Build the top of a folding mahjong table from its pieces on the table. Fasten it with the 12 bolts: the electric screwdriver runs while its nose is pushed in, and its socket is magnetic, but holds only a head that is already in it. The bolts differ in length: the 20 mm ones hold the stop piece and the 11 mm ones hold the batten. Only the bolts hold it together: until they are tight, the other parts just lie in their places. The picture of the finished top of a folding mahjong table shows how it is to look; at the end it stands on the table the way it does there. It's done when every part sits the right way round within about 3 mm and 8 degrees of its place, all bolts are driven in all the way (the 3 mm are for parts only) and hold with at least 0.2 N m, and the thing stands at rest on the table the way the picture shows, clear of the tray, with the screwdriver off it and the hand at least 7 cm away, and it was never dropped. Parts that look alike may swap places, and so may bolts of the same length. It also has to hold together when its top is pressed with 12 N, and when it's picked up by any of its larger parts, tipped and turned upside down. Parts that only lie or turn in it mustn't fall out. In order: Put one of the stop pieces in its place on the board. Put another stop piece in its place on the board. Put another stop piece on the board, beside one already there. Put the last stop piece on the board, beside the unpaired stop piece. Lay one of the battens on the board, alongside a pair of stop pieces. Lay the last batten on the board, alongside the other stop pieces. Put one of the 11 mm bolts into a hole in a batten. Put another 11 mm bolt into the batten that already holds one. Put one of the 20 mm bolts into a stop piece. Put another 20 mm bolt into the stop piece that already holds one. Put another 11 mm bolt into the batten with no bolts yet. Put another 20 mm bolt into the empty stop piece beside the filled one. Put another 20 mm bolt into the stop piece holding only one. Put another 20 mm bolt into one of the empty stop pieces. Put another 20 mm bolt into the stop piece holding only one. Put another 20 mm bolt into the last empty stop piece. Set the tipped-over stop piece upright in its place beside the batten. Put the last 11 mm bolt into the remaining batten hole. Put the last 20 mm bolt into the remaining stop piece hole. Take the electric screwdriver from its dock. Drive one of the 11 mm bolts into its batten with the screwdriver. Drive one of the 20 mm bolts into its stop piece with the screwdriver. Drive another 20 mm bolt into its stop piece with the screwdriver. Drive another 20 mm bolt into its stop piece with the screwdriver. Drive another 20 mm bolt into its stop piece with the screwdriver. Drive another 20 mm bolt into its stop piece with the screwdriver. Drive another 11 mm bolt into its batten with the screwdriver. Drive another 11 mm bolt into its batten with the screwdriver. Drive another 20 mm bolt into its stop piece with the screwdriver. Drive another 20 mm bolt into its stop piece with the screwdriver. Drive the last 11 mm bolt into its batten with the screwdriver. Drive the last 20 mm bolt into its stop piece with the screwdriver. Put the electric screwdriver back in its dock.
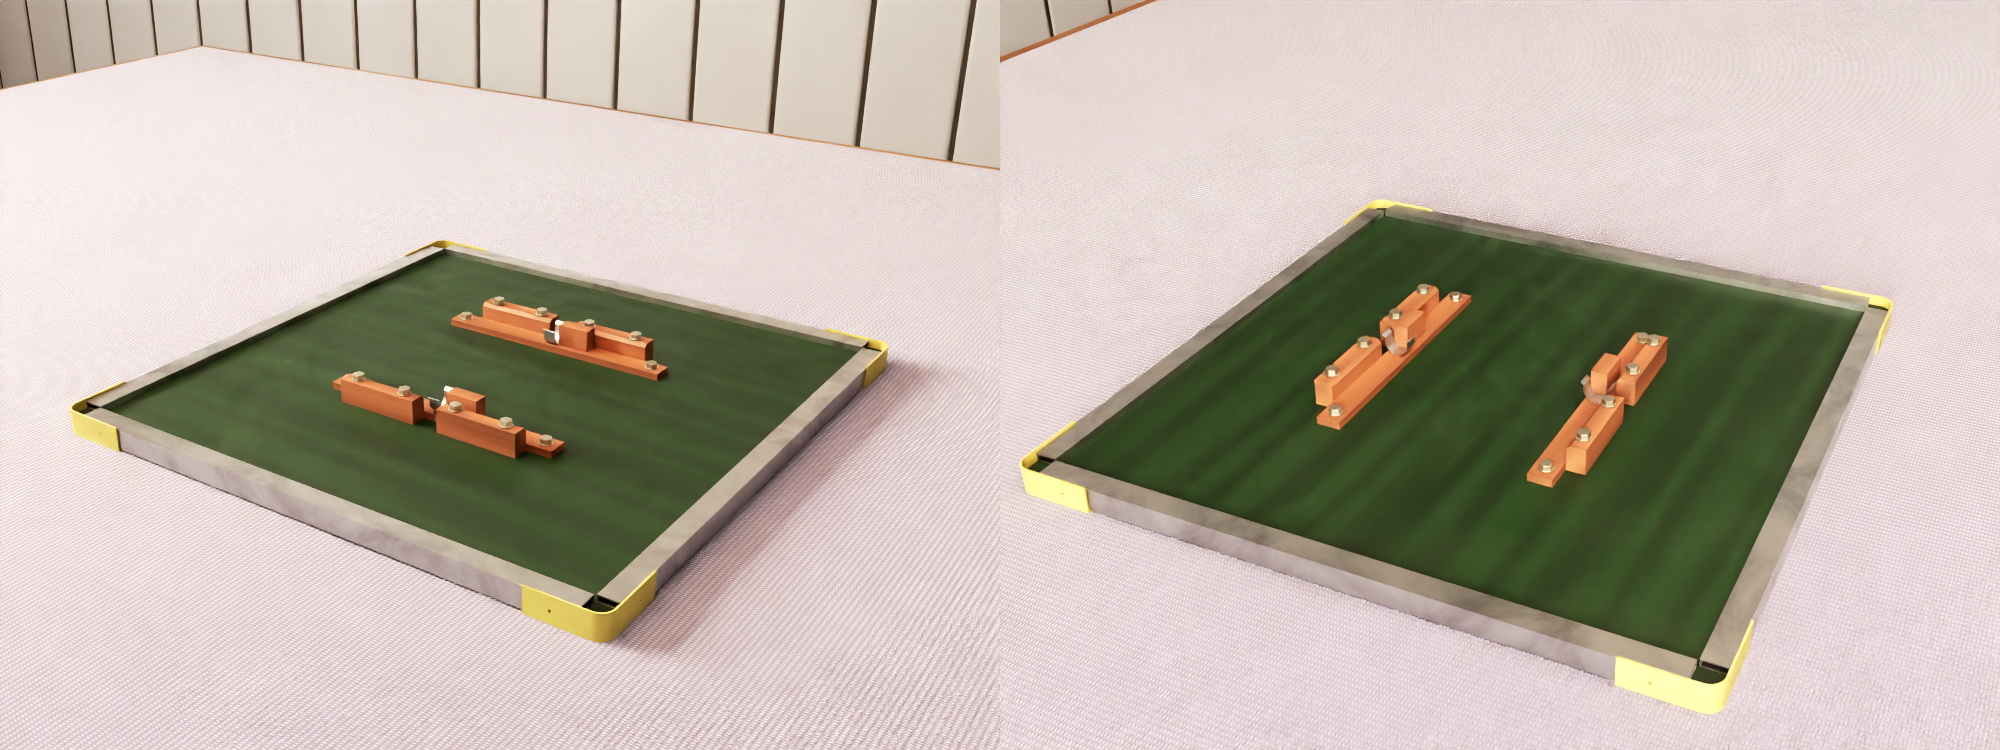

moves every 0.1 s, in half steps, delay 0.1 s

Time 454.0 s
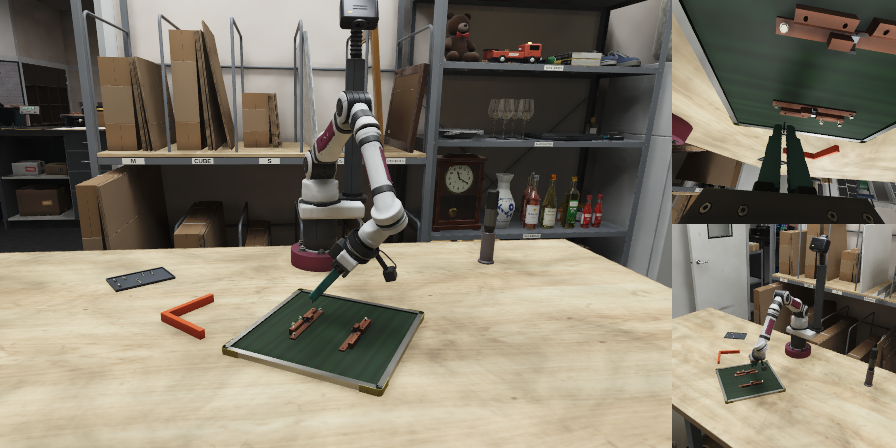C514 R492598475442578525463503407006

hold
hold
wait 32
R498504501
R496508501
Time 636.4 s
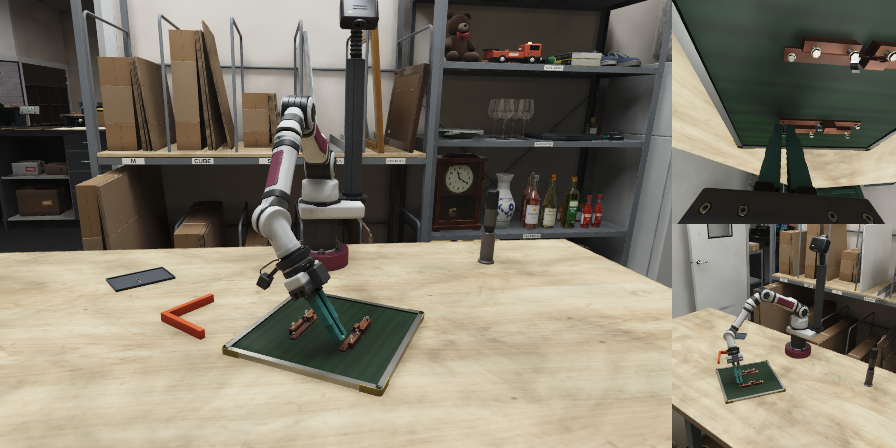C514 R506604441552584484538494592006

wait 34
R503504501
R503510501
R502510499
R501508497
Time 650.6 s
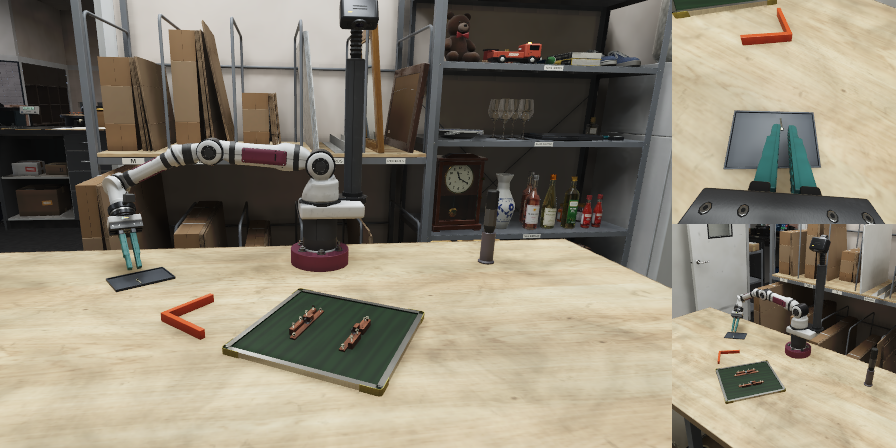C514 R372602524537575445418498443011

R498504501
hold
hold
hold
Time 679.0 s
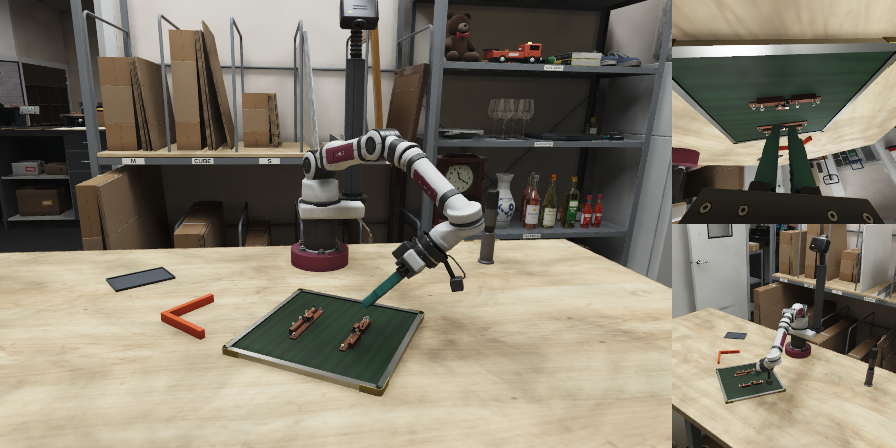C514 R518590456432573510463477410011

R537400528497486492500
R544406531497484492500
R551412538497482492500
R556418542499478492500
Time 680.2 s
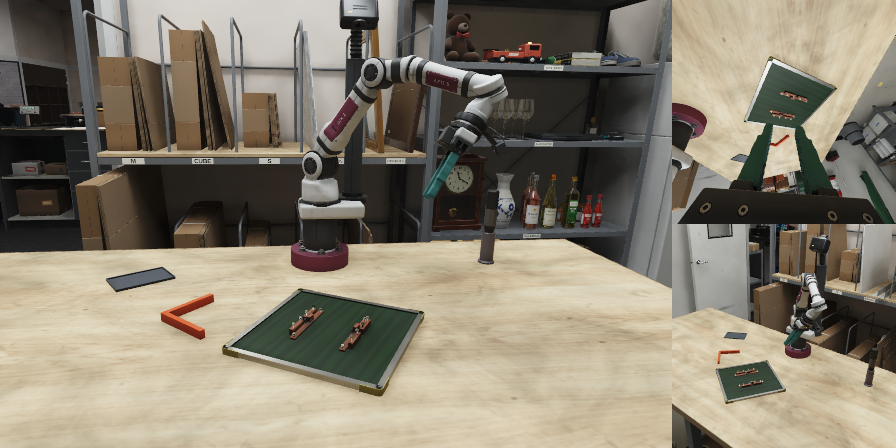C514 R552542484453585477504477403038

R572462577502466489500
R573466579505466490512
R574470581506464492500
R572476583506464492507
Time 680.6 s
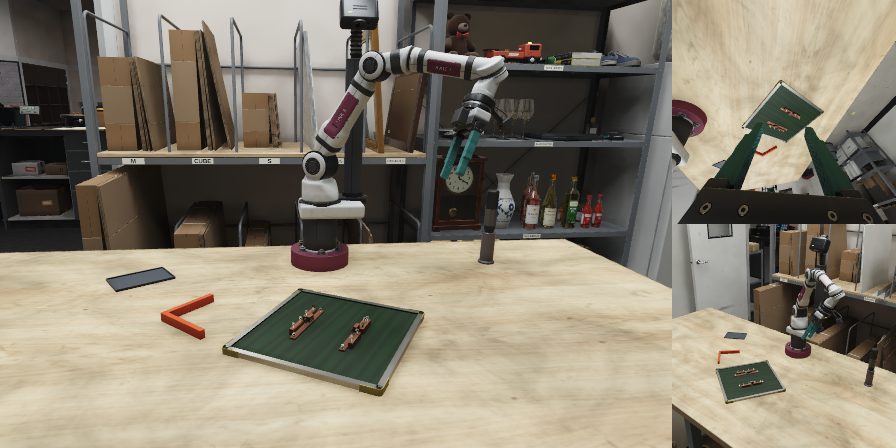C514 R567534499466589468526476406065

R571482586506464492500
R569488586508464491500
R568492589508462493500
R567496591507464496500
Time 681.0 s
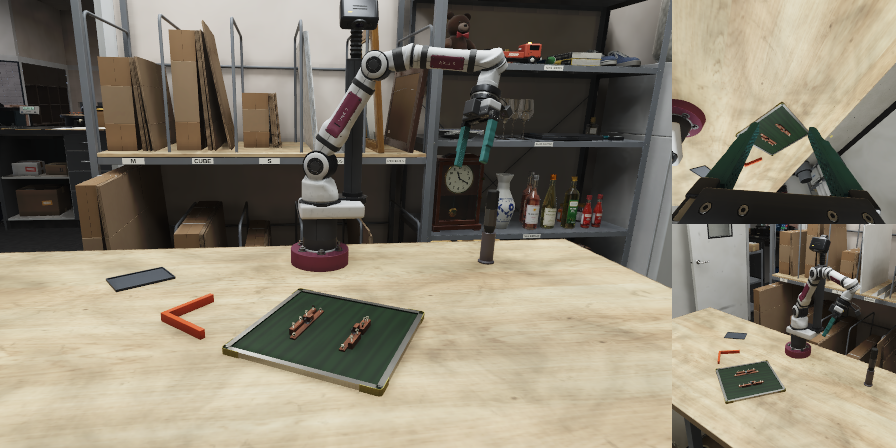C514 R581530516480591464548477415072

R566500594508464497500
R562504595508466497500
R559510594508466497500
R555516595508466497500
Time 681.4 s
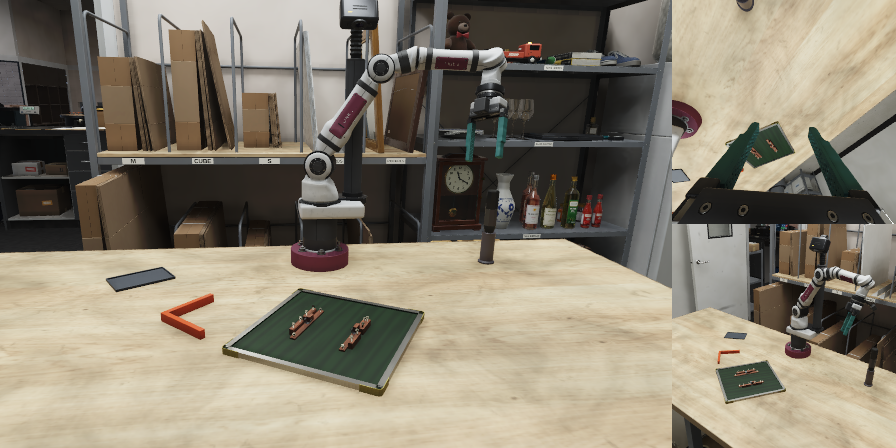C514 R594529535490593464567480429072

R553524596506466500500
R552530597507468502500
R548536598507470502500
R545542597507470502500
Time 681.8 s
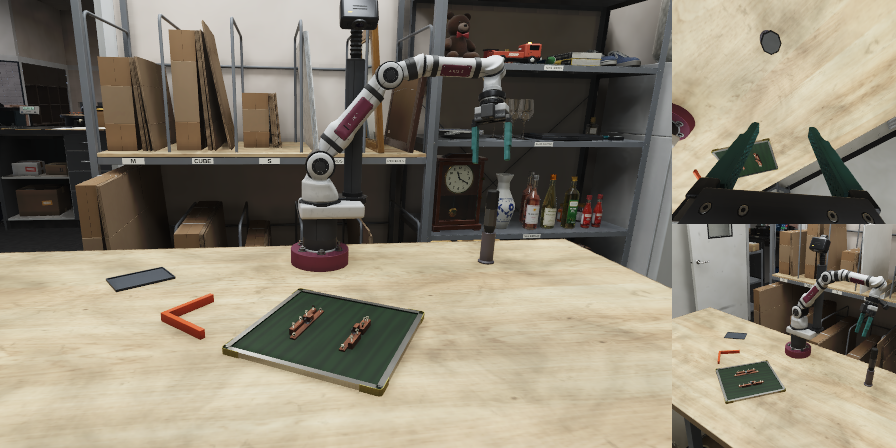C514 R605533554498594466582483445072

R542548593506472504500
R538556588504474507500
R533566584504476507500
R528574577504478507500
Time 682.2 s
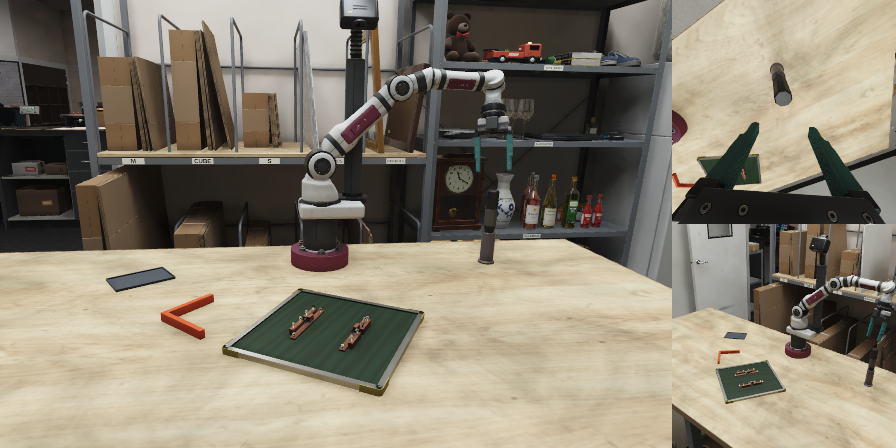C514 R613543573500595469591488462072

R522582564503482509500
R515584550501484510500
R511578532501488510500
R506566519501494508500
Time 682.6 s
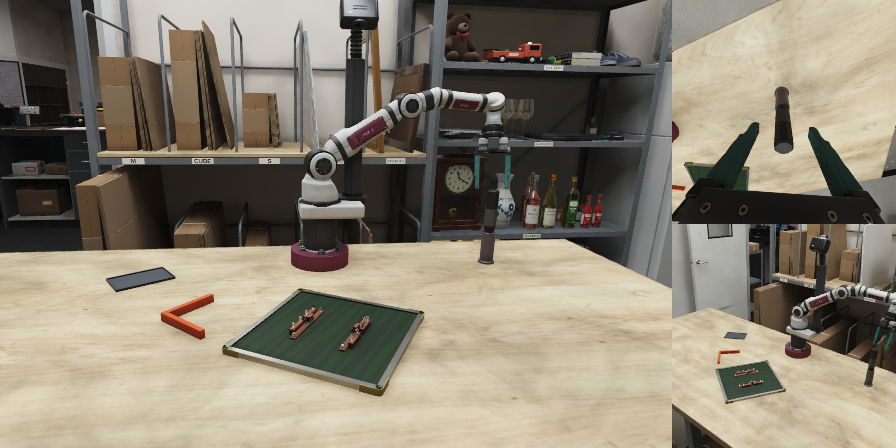C514 R618558586497595470596495474072

R504556511500496506500
R502540506501498504500
R501520502
hold
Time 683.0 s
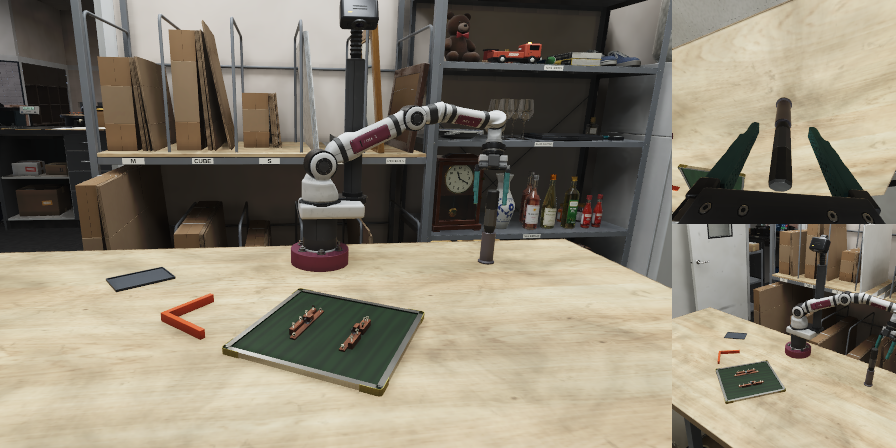C514 R618570589493595470597500477072

R500500500500500500500
hold
hold
hold
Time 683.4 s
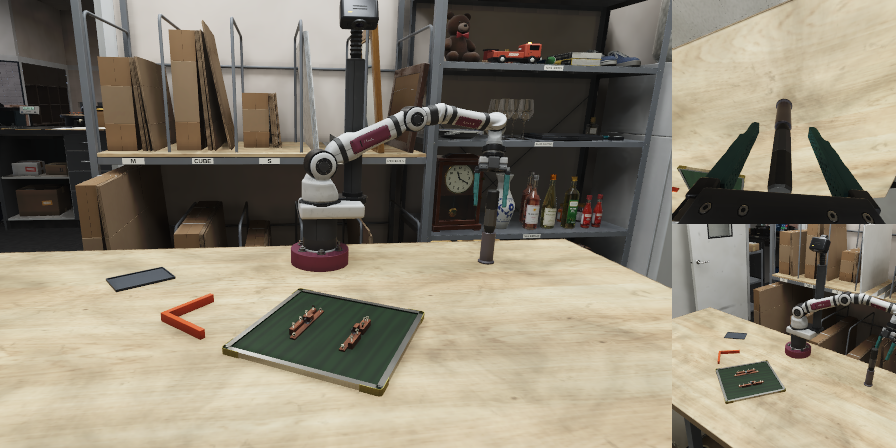C514 R618571589493595470597500477072

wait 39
R499508492
R496520482
R494530468500496500500
R490534459500492500500
R492530456
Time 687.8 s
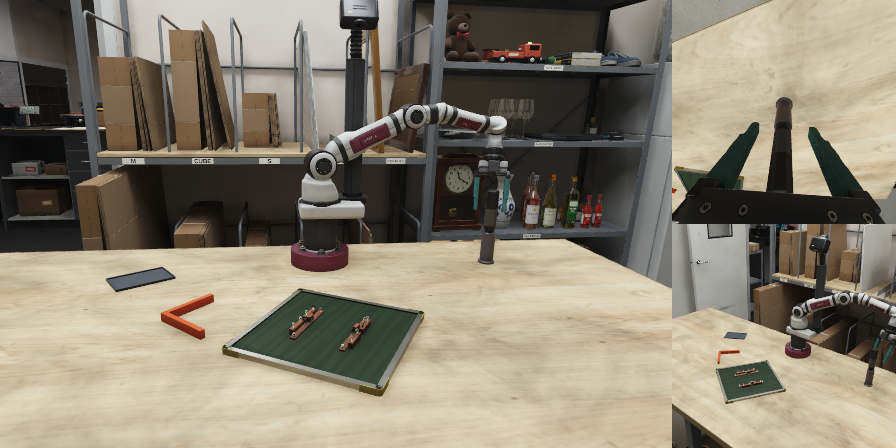C514 R618574585493595470598500478072

R492524458500496500500
R492516465500496500500
R494510470
R496504482
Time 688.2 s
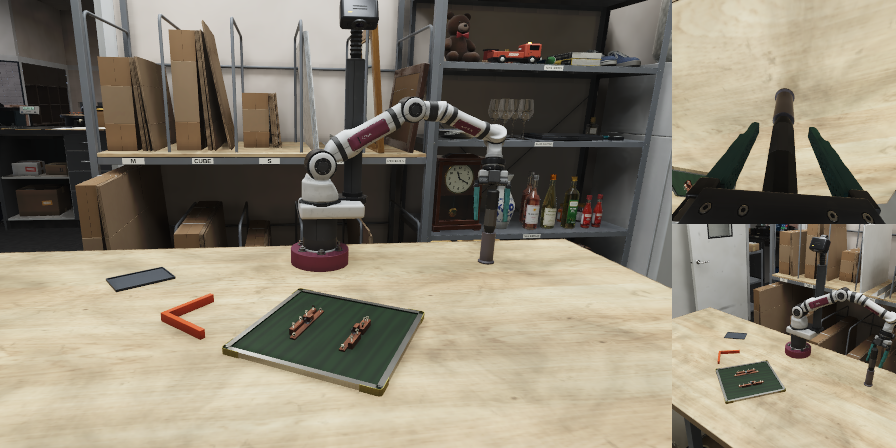C514 R616580577494595470598500482072

hold
hold
R500500500500500500460
R500500500500500500460
R500500500500500500460
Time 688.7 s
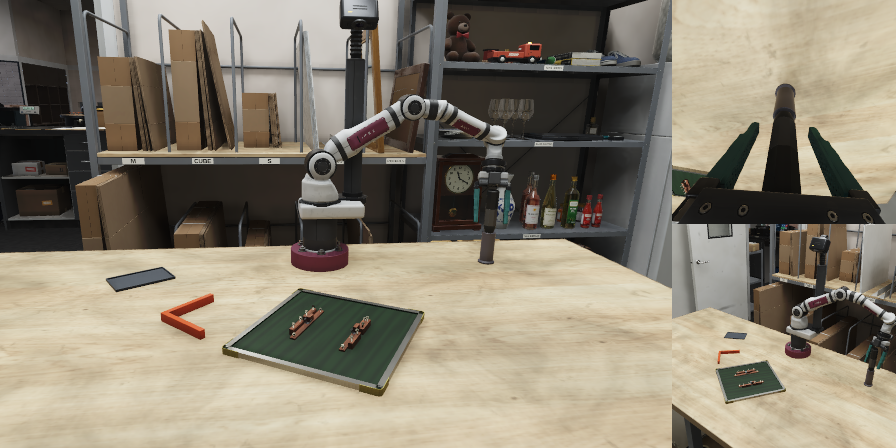C514 R615580574495595470598500482072

R500500500500500500460
R500500500500500500460
R500500500500500500460
hold
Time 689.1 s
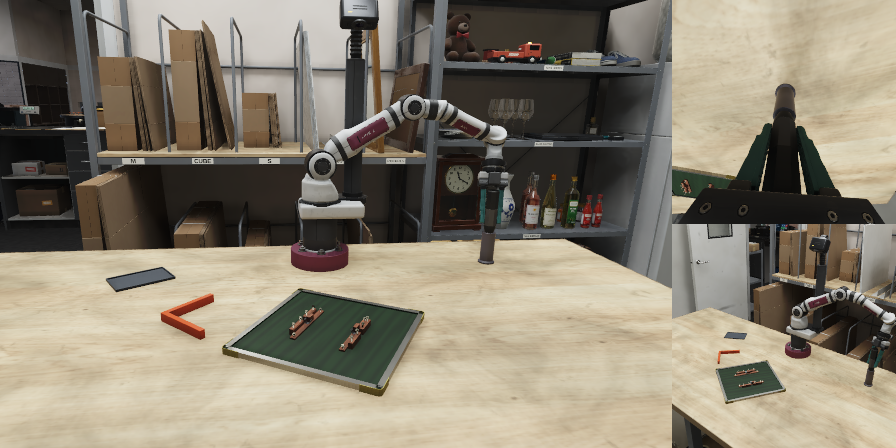C514 R615580574495595470598500482033

hold
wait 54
R502488499
R502466499
R500438500
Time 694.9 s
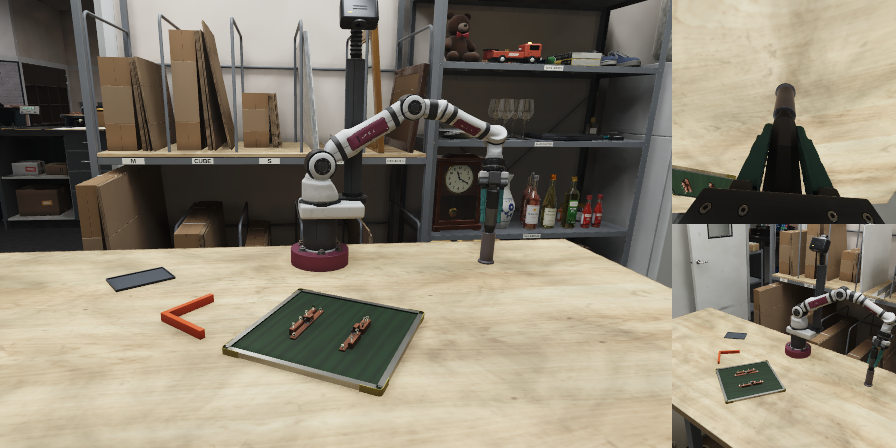C514 R615579574495595470598500482033

R498414501
R496406495498498501500
R496408487498494501500
R485430463500488500500
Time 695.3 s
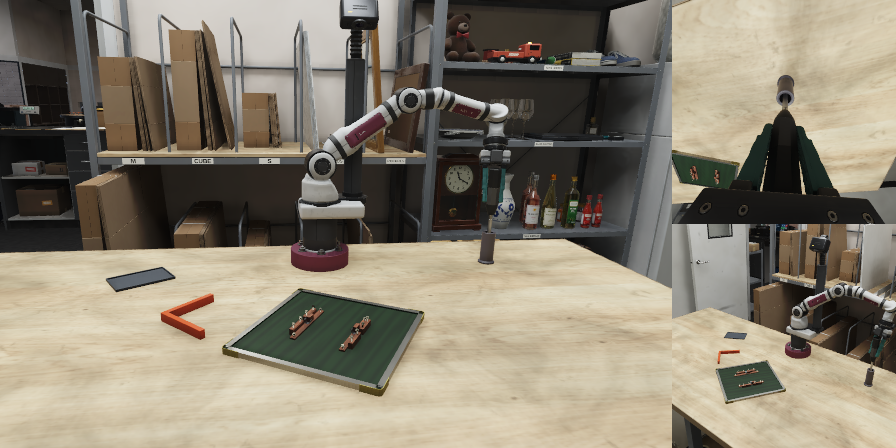C514 R615562574495595470599500484033

R470462430500480500500
R458488407499474503500
R451498398499474503500
R449502399499476503500
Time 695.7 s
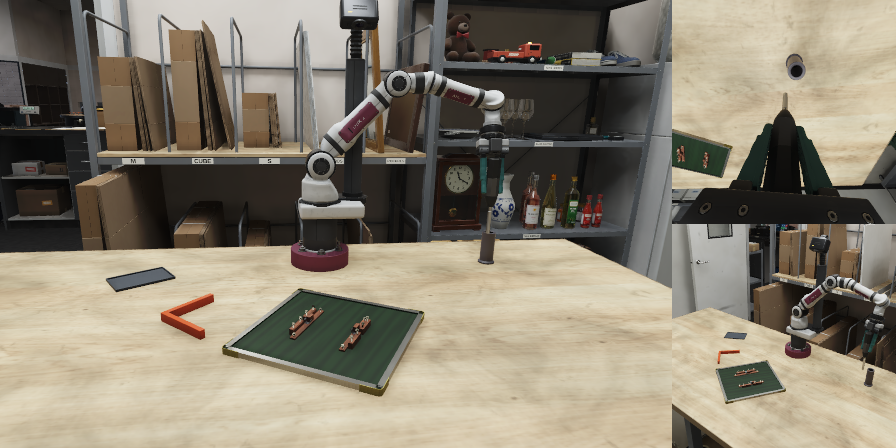C514 R609556559500595470600500499033

R445498400498476501500
R442496403498474501500
R439498407498474501500
R437500407499474503500
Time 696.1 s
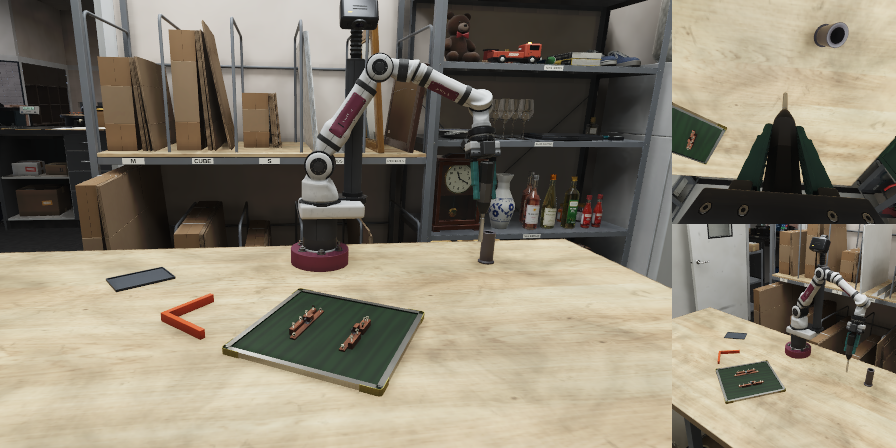C514 R597556539506595470599499517032

R433500409499476503500
R432502411499476503500
R431504414499474503500
R427504415499474503500
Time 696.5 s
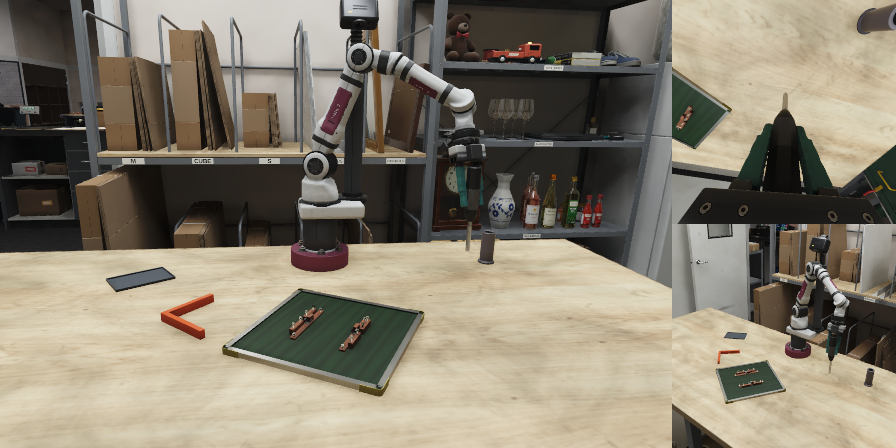C514 R584557521511595472594499534032

R423504416498474501500
R421504417498472501500
R421506421499472503500
R419508422497472503500
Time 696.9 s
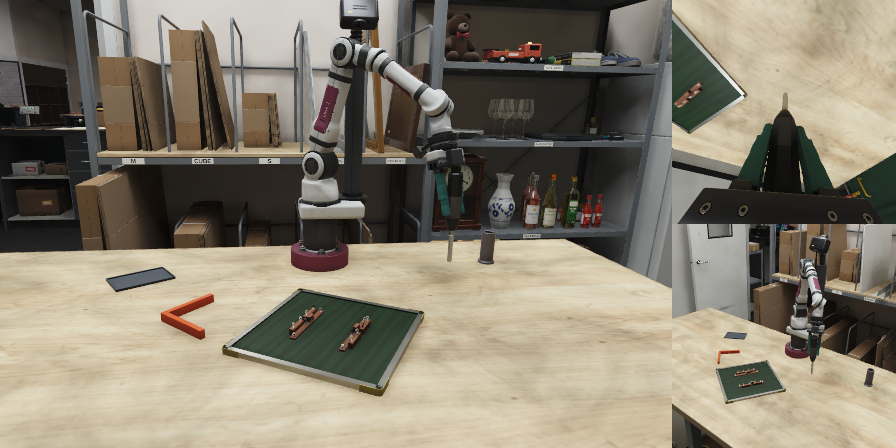C514 R568558504517595475585498552033

R416508425497472503500
R414508428497472503500
R415510429499472503500
R413514430499472503500
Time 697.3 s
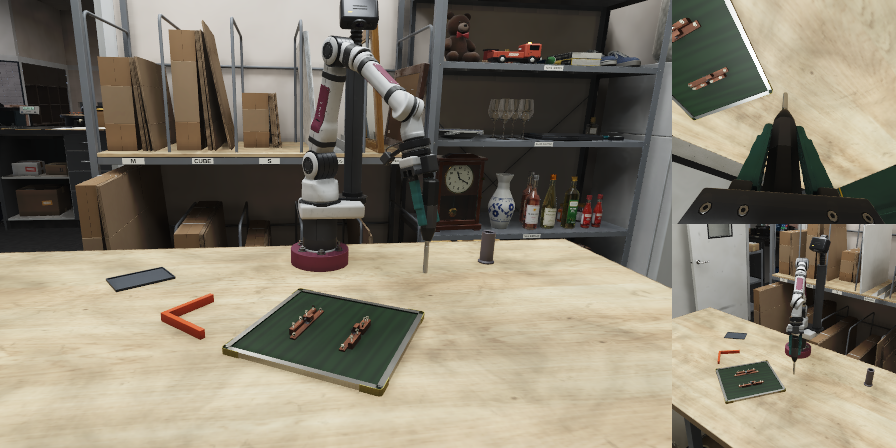C514 R551560490522595479573499568033

R409516431499472503500
R409520438496472501500
R413522443496472501500
R422524450499474503500
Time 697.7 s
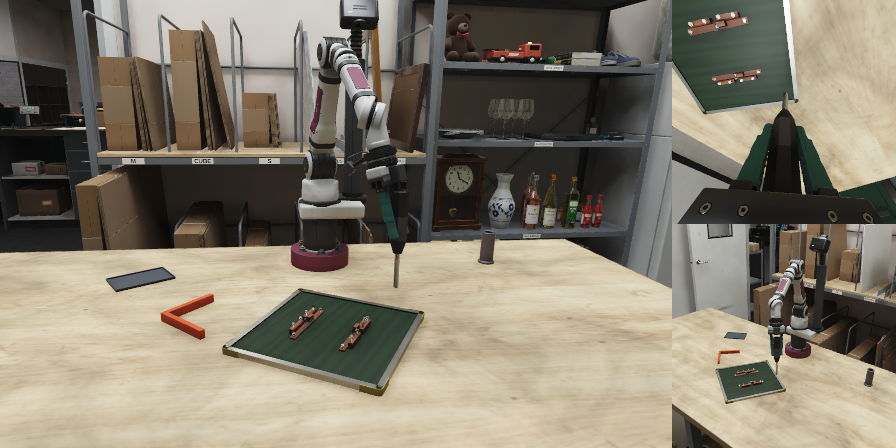C514 R533564477526595483557499582033

R433526459499478503500
R449526469499482503500
R468526479499486503500
R482522489499490503500
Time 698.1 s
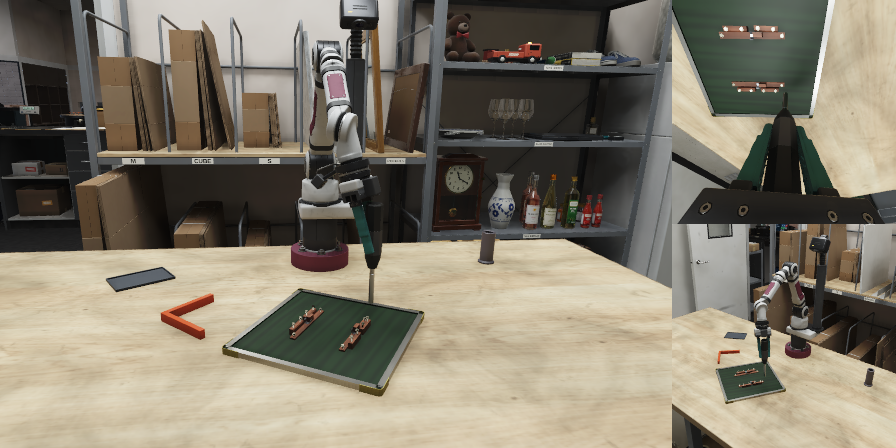C514 R521570469527595488544499590033

hold
R497502499500498500500
hold
hold
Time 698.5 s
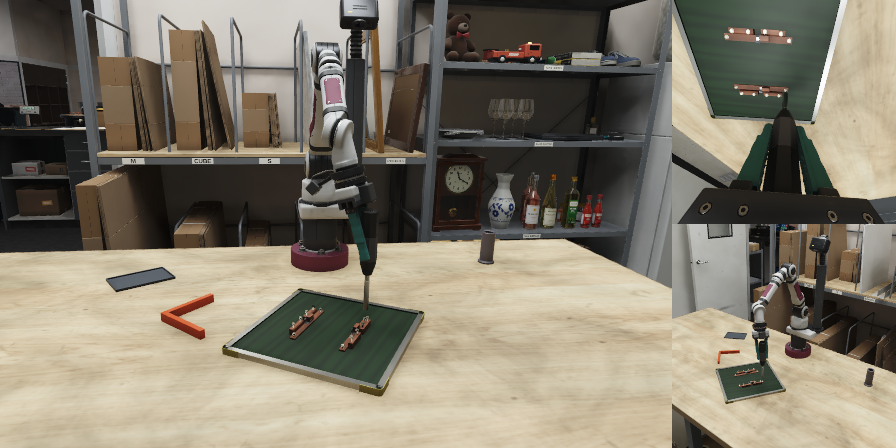C514 R519572468527596488541500591033

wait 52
R500500500
R500506500
R498512501498500501500
R498514501
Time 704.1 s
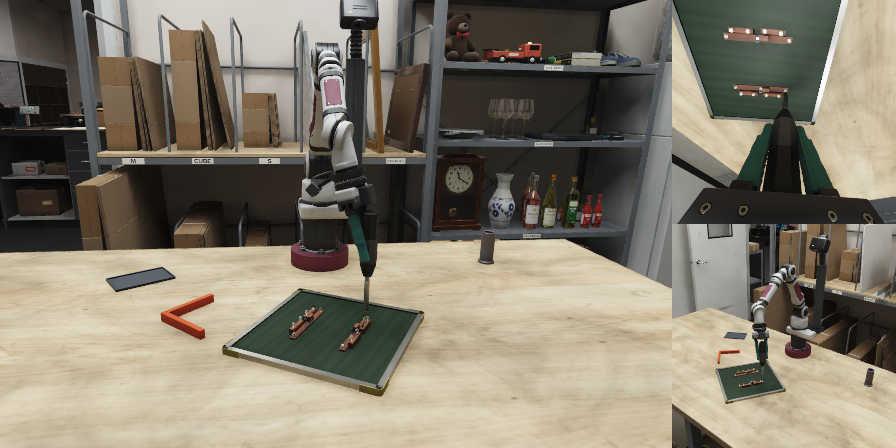C514 R519573468527596488541500591033

R498512501
R500510500
R500508500
R500506500
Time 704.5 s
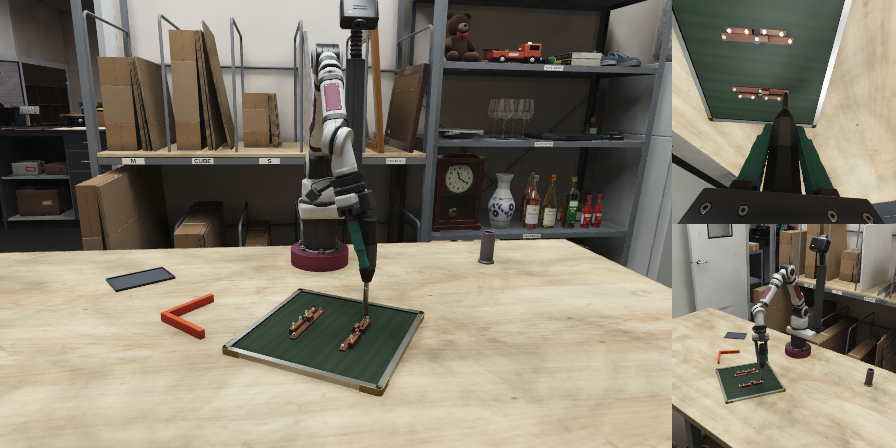C514 R519576468527596488541500591033

R500506500
R500504500
R500506500
hold
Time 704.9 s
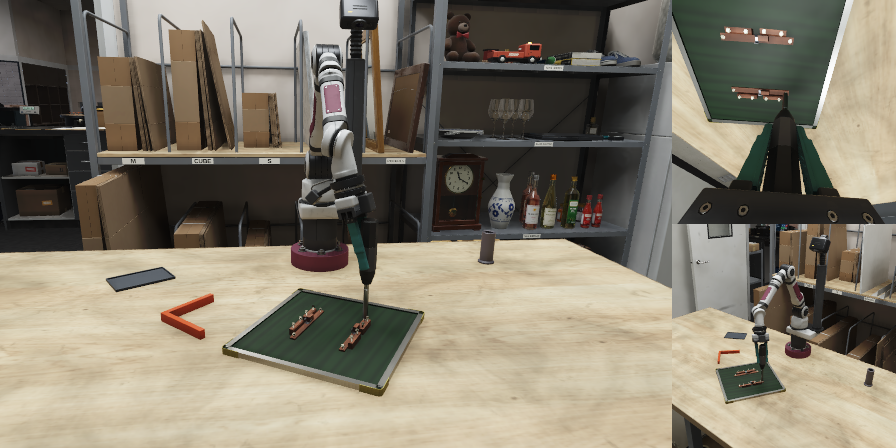C514 R519577468527596488541500591033

R501506502
R501508502
hold
hold
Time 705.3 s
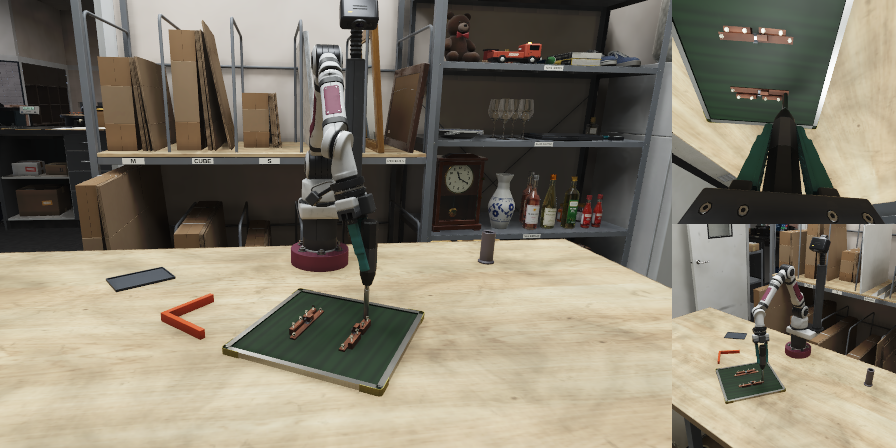C514 R519578468527595487541500591033

R500506500
hold
hold
hold
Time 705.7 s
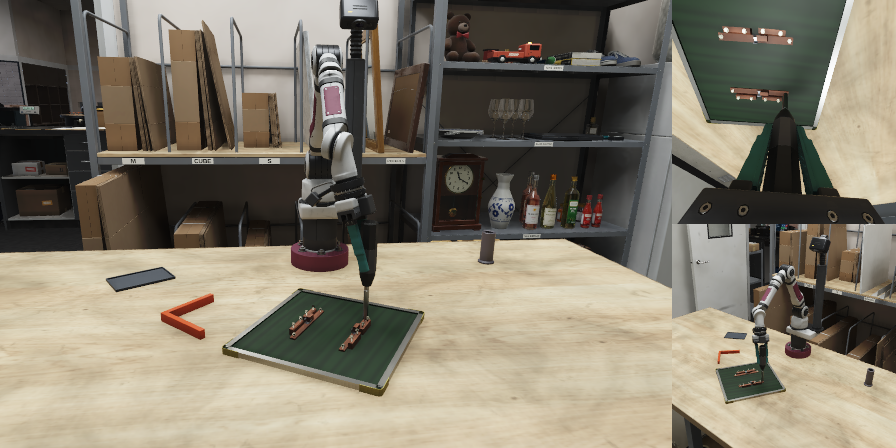C514 R519578468527595488541500591033

hold
R500506500
hold
hold
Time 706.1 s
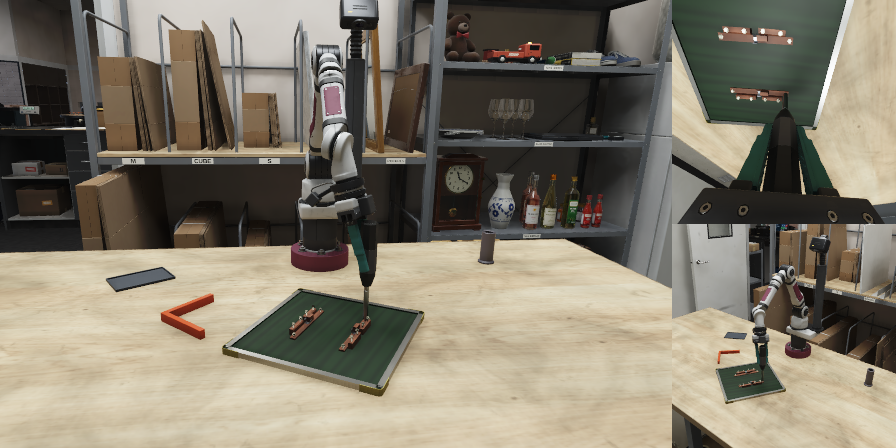C514 R519578468527595488541500591033

hold
hold
hold
R500506500
